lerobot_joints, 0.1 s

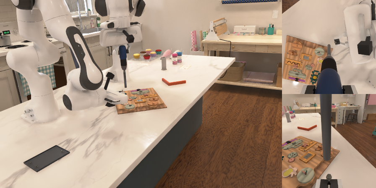R joints -19 16 10 149 94 77 -165, 481 -234 151, 28 95 -15, 96 -28 0, 2. L joints 20 37 48 75 -27 79 35, 489 -199 349, 1 -1 -100, -51 -86 0, 34. Camera 1167 -1151 567, -50 80 -35, 86 51 -6
{"right_j1.pos": -18.8, "right_j2.pos": 16.3, "right_j3.pos": 10.2, "right_j4.pos": 148.6, "right_j5.pos": 94.3, "right_j6.pos": 77.0, "right_j7.pos": -164.7, "right_grip.pos": 2, "left_j1.pos": 19.6, "left_j2.pos": 36.8, "left_j3.pos": 47.6, "left_j4.pos": 75.0, "left_j5.pos": -27.2, "left_j6.pos": 79.2, "left_j7.pos": 35.3, "left_grip.pos": 43}

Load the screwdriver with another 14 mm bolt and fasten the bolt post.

{"right_j1.pos": -17.3, "right_j2.pos": 14.8, "right_j3.pos": 12.2, "right_j4.pos": 151.1, "right_j5.pos": 102.9, "right_j6.pos": 74.9, "right_j7.pos": -166.5, "right_grip.pos": 0, "left_j1.pos": 19.6, "left_j2.pos": 36.8, "left_j3.pos": 47.6, "left_j4.pos": 74.9, "left_j5.pos": -27.1, "left_j6.pos": 79.3, "left_j7.pos": 35.3, "left_grip.pos": 31}
